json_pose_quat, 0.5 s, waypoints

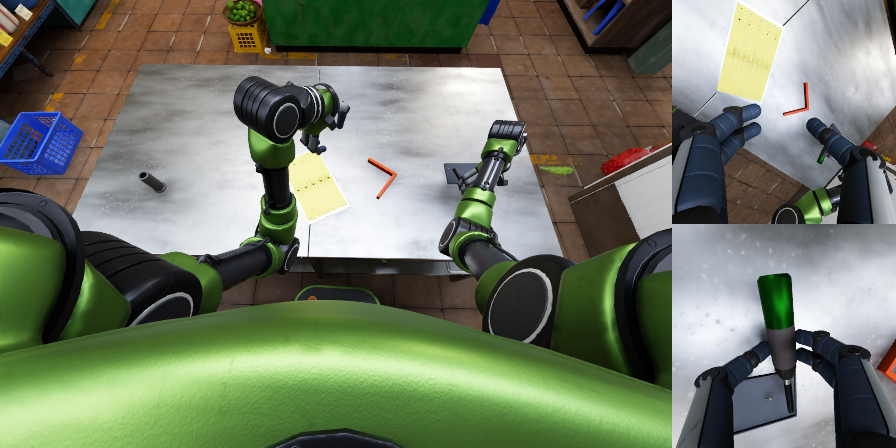R 542 -452 823, -24 27 -93, -11 95 30, 23, tips 0 -21 145, 12 18 146, -12 19 146. L 491 41 1129, 35 -13 -93, 65 -68 34, 50, tips 0 34 145, 12 -33 146, -12 -33 146. Base. Camera 90 1 1577, 36 2 -93, 6 -100 0
{"right": {"position": [0.542, -0.452, 0.823], "rotation": [0.111, 0.072, -0.981, -0.144], "gripper": 0.023, "thumb": [0.000, -0.021, 0.145], "index": [0.012, 0.018, 0.146], "middle": [-0.012, 0.019, 0.146]}, "left": {"position": [0.491, 0.041, 1.129], "rotation": [0.129, 0.905, 0.380, 0.141], "gripper": 0.050, "thumb": [0.000, 0.034, 0.145], "index": [0.012, -0.033, 0.146], "middle": [-0.012, -0.033, 0.146]}, "base": [0.000, 0.000, 0.000]}

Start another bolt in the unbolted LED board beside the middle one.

{"right": {"position": [0.555, -0.469, 0.846], "rotation": [0.214, 0.168, -0.962, -0.022], "gripper": 0.008, "thumb": [0.000, 0.000, 0.136], "index": [0.012, 0.003, 0.140], "middle": [-0.012, 0.003, 0.140]}, "left": {"rotation": [0.130, 0.905, 0.380, 0.141], "middle": [-0.012, -0.032, 0.147]}}
